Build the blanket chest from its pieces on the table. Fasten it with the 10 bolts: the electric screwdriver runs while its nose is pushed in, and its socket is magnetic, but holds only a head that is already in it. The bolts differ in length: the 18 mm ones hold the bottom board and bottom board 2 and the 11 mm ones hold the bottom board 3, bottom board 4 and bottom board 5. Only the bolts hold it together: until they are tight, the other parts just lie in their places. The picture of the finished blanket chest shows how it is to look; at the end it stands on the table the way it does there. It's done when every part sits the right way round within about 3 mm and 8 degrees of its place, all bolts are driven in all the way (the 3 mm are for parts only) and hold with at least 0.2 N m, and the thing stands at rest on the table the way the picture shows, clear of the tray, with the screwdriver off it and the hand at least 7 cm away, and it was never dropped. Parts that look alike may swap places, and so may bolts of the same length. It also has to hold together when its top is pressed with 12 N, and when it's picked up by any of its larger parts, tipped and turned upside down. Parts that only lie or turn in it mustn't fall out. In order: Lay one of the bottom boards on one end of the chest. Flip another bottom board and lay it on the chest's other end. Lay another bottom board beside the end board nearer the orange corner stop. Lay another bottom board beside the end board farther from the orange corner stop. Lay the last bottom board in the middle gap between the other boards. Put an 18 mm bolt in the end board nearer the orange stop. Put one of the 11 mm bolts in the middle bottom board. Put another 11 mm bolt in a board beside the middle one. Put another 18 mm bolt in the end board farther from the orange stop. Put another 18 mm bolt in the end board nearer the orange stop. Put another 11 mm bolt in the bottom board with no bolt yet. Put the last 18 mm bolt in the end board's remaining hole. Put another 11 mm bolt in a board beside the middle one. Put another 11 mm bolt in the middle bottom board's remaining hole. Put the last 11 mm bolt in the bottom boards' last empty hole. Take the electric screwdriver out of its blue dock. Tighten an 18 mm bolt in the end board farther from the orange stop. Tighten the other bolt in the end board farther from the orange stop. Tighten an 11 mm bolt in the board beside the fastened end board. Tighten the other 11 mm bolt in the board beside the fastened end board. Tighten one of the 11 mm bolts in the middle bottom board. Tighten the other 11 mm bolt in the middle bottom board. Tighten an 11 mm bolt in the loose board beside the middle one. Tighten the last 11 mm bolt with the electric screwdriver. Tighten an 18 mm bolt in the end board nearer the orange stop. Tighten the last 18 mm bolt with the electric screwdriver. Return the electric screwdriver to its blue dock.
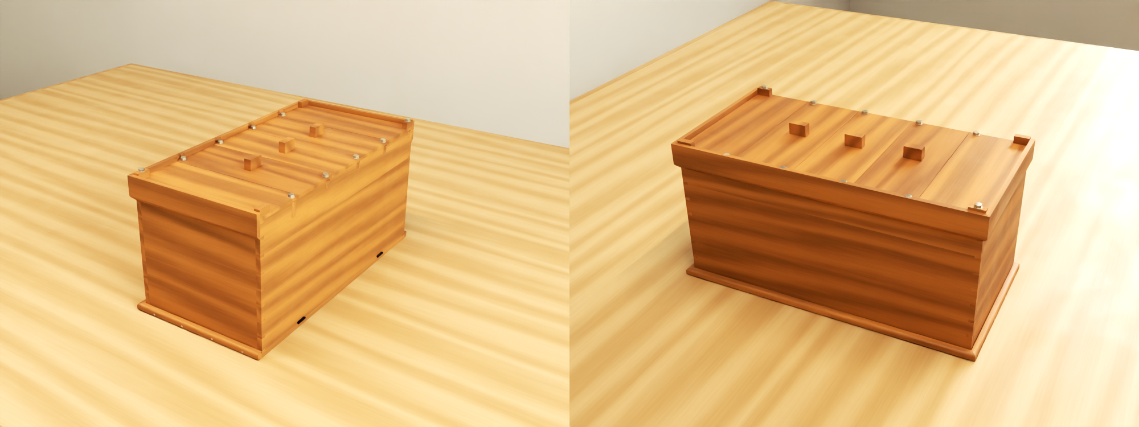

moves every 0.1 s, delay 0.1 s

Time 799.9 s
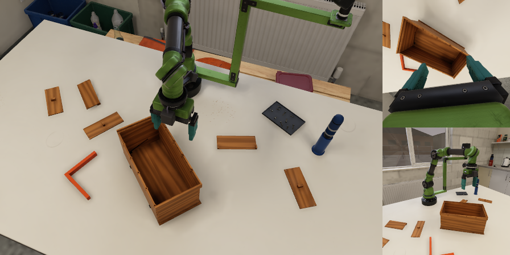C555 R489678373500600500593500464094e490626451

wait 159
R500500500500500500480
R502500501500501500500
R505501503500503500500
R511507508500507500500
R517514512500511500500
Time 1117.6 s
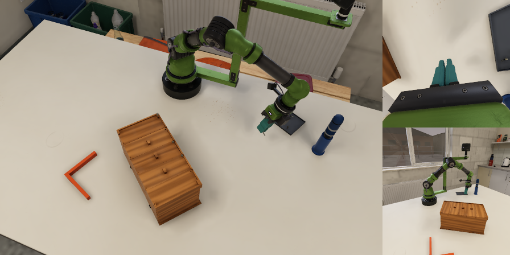C555 R563731412462592498578533554006e520643436

R461483466509486517500
R460483466510487517500
R461482466512487517500
R462482466513488517500
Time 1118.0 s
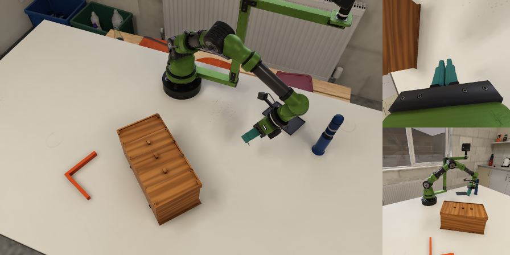C555 R546724397440580500555541572006e521645434

R463482465513488517500
R462481465513489517500
R462481465514490516500
R463481465515491516500
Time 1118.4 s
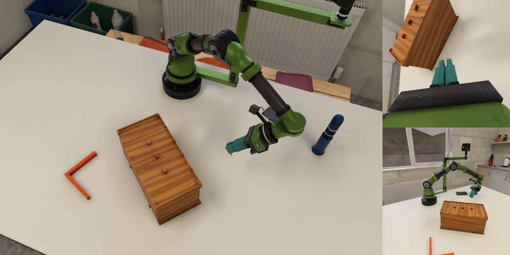C555 R529716381421562503532537588006e525651432

R464480465516492517500
R465480466516492516500
R464482466516493515500
R466485468515495515500
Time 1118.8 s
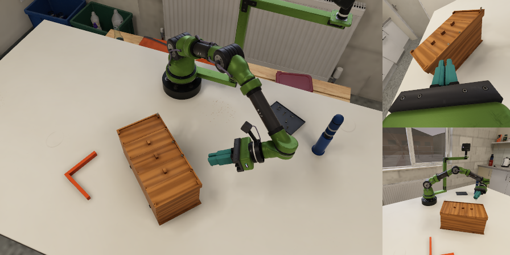C555 R513707366408540505514520597006e529660427

R473490473513496512500
R480496480510497509500
R487501487506498506500
R494503493503499503500
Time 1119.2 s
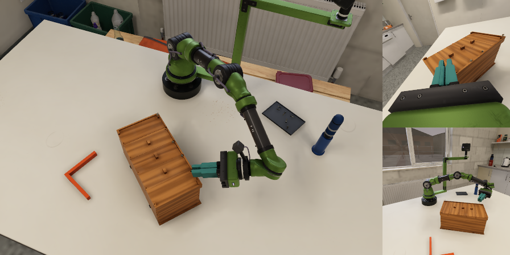C555 R501702354402521505506503600006e529672421

hold
R499501500
hold
hold
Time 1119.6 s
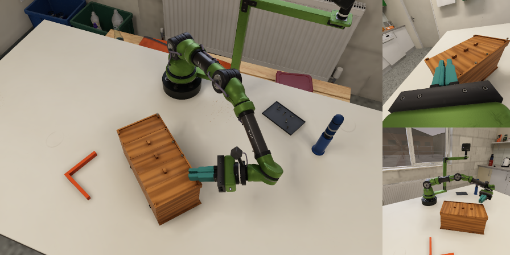C555 R499703352402518505505500600006e528675420

hold
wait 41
R500500503
R501501506
R502501511
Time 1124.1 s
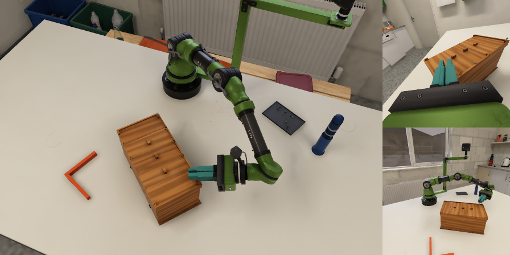C555 R499703353402518505505500600006e528674420

R501501516e498478508
R501502516
R501503512
R501504506
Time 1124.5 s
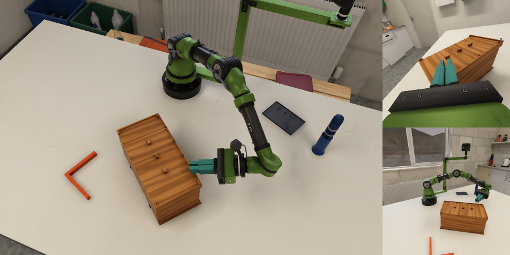C555 R500704359402519505505501600006e528666423

R500505502
R500504501
R500503500
hold
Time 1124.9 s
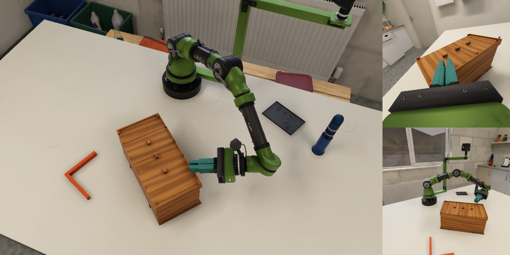C555 R500705360402519505505501600006e528666424

R501501500
hold
R500500501
R498500501
hold
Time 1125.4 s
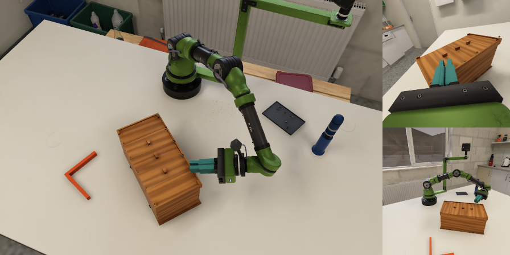C555 R500706360402519505505500600006e528666424

R499500500
R499500499
R500500498
hold
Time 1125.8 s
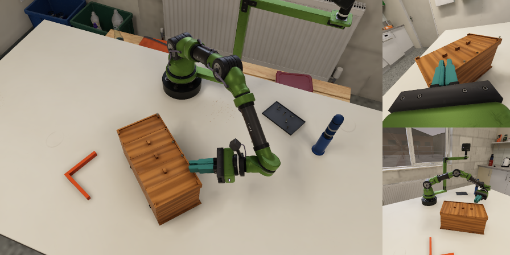C555 R499706360402519505505500600006e528666424

R501501500
R501501500
R501501501
hold
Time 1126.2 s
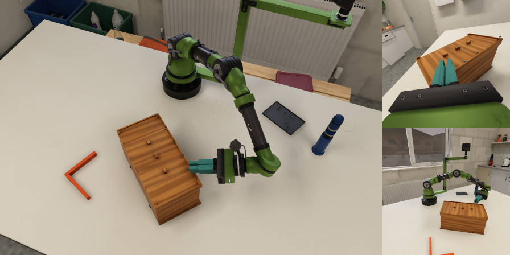C555 R500706360402518505505501600006e528666423

R500501502
hold
R500501500
R500501499
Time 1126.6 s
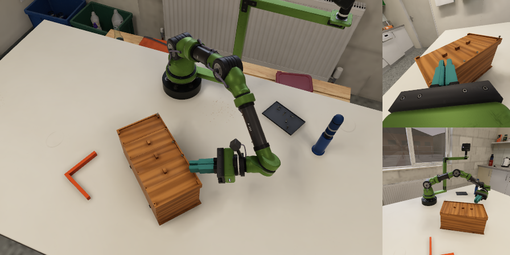C555 R500706360402519505505500600006e528666424

hold
hold
hold
hold
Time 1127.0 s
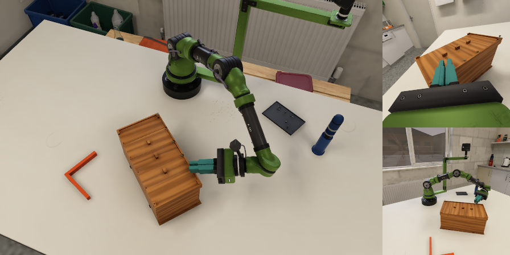C555 R500707360402519505505500600006e528666423

hold
hold
hold
R501500500
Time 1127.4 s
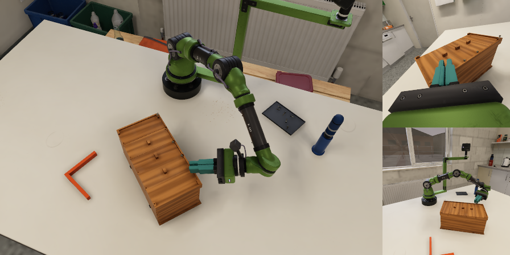C555 R500707360402519505505500600006e528666423

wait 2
R500501501
hold
R500501500
hold
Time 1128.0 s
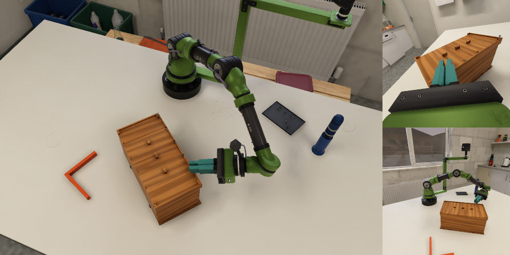C555 R500707360402518505505501600006e528666424

hold
R500500499
R500501499
R500502500
R500503500
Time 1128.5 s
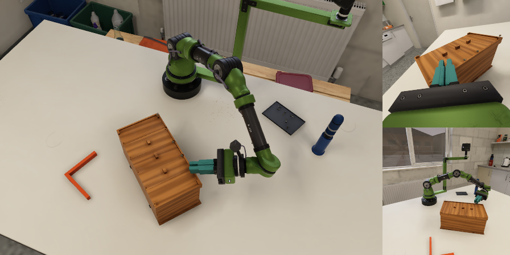C555 R500707360402519505505500600006e528667423

R500503501500500500514
hold
hold
hold
